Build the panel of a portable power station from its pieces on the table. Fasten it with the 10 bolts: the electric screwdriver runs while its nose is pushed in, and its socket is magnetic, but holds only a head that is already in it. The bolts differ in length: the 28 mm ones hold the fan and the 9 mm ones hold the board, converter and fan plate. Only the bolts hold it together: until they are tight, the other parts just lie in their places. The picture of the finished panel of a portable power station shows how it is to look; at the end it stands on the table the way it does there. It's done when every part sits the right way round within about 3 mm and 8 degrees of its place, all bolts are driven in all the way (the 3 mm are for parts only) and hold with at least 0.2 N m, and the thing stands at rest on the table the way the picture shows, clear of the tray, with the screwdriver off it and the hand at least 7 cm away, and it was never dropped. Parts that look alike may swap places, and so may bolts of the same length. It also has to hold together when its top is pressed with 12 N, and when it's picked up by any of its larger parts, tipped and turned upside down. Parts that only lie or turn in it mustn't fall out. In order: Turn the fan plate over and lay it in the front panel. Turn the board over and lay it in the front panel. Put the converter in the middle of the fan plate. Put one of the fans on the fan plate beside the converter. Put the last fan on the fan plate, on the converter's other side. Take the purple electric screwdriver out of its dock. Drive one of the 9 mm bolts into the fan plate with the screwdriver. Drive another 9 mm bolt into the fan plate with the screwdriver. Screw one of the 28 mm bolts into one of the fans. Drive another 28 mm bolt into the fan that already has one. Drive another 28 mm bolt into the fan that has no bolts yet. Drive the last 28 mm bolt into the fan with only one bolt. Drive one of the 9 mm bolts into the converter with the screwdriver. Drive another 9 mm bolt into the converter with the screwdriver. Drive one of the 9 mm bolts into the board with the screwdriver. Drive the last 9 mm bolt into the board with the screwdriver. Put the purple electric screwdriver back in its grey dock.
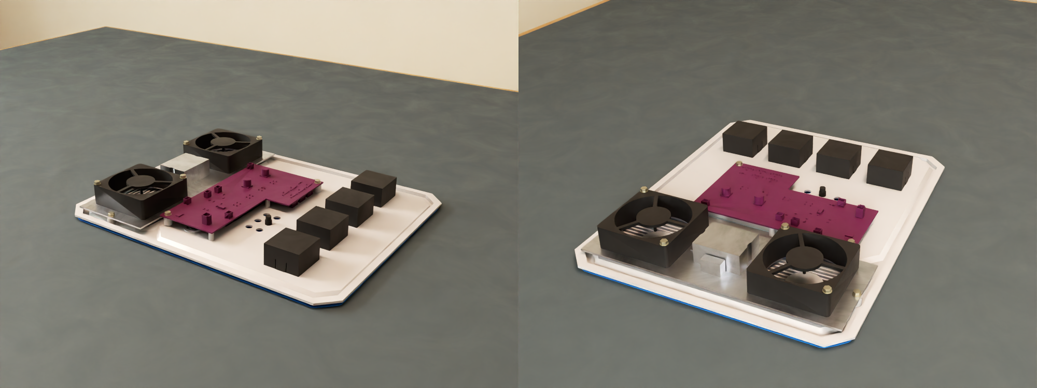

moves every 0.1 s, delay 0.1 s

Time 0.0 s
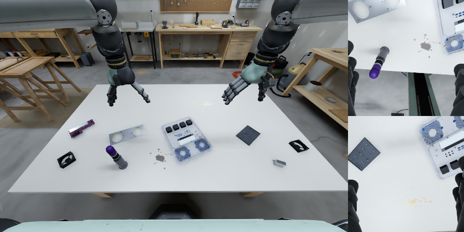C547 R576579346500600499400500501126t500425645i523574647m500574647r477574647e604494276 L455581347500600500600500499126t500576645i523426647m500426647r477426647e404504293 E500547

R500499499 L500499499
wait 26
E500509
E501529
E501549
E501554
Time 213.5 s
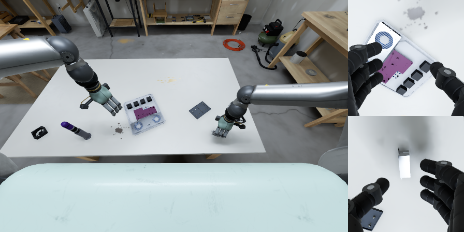C561 R572669318500600499465499407035t500472644i523525646m500525646r477525646e627555290 L417629334500600499409500542063t500542645i523461647m500461646r477461646e370535283 E500560

Ri500505501r500505501 L495487488500478500500
L496491492500485500500e498493495
Rm500502500 L498495495500490500500
L500497497
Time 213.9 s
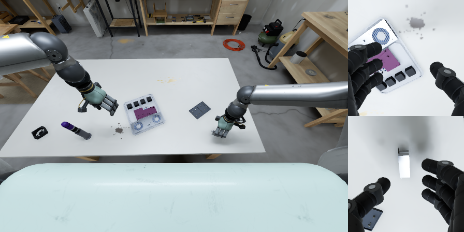C561 R572670319500600500464500407043t500469645i523529647m500530647r477529647e626556290 L415626331500600500402500518063t500542645i523461647m500461646r477461646e368534279 E500560

L500499498e502496501
hold
hold
hold
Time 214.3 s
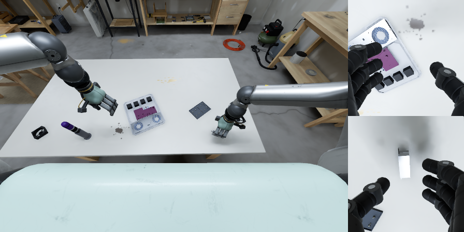C561 R572670318500600499464499407043t500469645i523530647m500530647r477529647e627555290 L415626330500600500402500517063t500542645i523461647m500461646r477461646e368533278 E500560

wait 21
Rt500502500i500498500m500499500r500499500
R500503499500501500500t500501500i500499500
R500508499t500505499i500497499m500498500r500498500
R500516499501501500500t500508498i500496499m500496499r500496499
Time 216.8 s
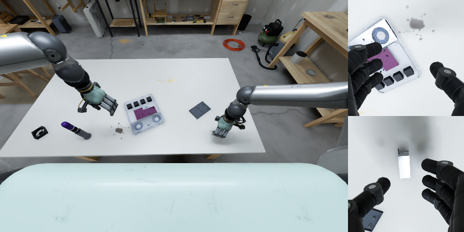C561 R572672318500600499464499407041t500470645i523528647m500529647r477528647e626556291 L415626330500600500402500517063t500542645i523461647m500461646r477461646e368533278 E500560

R501522500501502500500t500511497i500494499m500494499r500494499
R501521499t500509498i500495499
R500518499t500496502i500501501m500500501r500500501
R500512499t500494502r500502501
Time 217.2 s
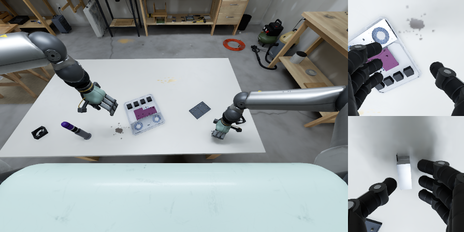C561 R572681318500600500462500408028t500479643i523523646m500524646r477524646e624562292 L415626330500600500402500517063t500542645i523461647m500461646r477461646e368533278 E500560

R500508499
Ri500501500
hold
Rt500501500i500498500m500498500r500498500
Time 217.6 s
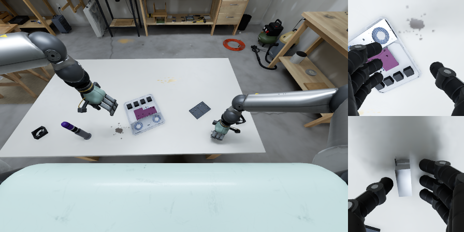C561 R572683318500600500462500407034t500473645i523526647m500526647r477525647e624563292 L415626330500600500402500517063t500542645i523461647m500461646r477461646e368533278 E500560

R500500499t500505500i500494500m500494500r500495500
Rt500508500i500491500m500491500r500492500
Rt500511500i500489500m500489500r500490500
Rt500505500i500494500m500494500r500495500
Rt500505500i500495500m500495500r500495500
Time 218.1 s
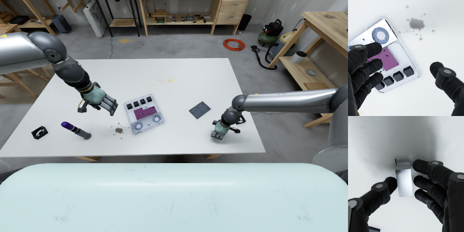C561 R572683318500600500462500407016t500482645i523516647m500516647r477516647e624563292 L415626330500600500402500517063t500542645i523461647m500461646r477461646e368533278 E500560

Rt500502499i500499499m500498499r500499499
Rt500506498i500497499m500497499r500498499
Rt500509496i500496498m500496498r500497498
Rt500509496m500495498r500496499
